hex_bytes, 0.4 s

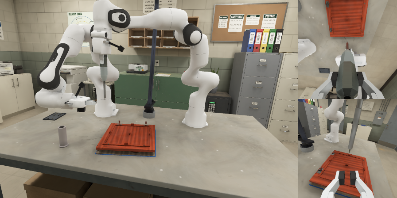R -295 269 909, 99 8 14, 15 -16 -98, 10. L -235 44 916, -1 100 0, -4 0 -100, 34. Camera 494, 1 25 97, 100 -3 0

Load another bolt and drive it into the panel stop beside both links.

6C561042E90E5802E4DEE8DB5779DE800800800FFF
